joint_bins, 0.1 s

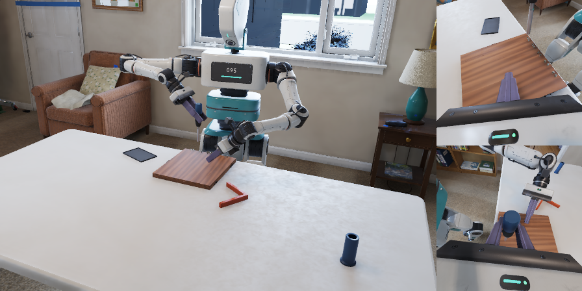R joints 98 74 -100 137 -75 41 -20, 356 -91 205, 18 72 -67, 97 -25 0, 32. L joints 62 21 -67 68 -74 78 -77, 475 -22 62, -29 -66 -69, -91 41 0, 0. Torso joints 316. Base. Camera 2027 330 767, -91 -19 -37, -21 98 3

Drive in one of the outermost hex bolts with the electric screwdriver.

132 110 130 123 128 128 136 33 132 129 129 132 130 130 133 0 118 128 128 128
